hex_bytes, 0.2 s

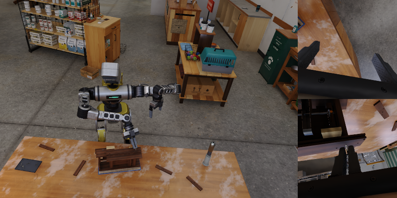R -9 1164 1031, 37 69 -62, 88 -5 47, 6. L 130 1046 1278, 1 100 0, 62 -1 78, 110. Base. Camera 1346, 4 58 81, 100 -8 0

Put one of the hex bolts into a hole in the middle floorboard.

811806805800800800FFF800800800800800800000800800800
